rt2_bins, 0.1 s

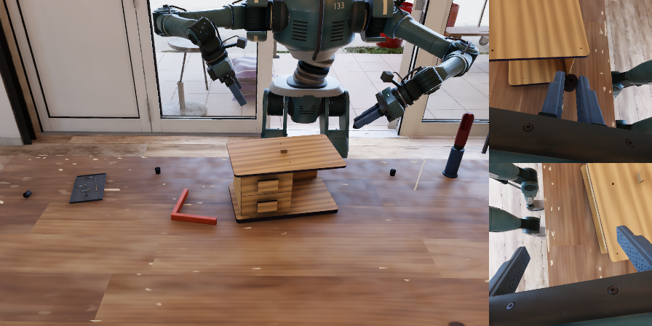R 424 -262 292, -7 49 -87, 99 15 1, 110. L 484 89 232, -8 -76 -64, -99 11 0, 16. Base. Camera 1563 -218 753, -85 -2 -53, -3 100 0

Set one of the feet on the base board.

0 122 118 125 121 126 129 0 146 124 129 128 128 140 254 128 128 128
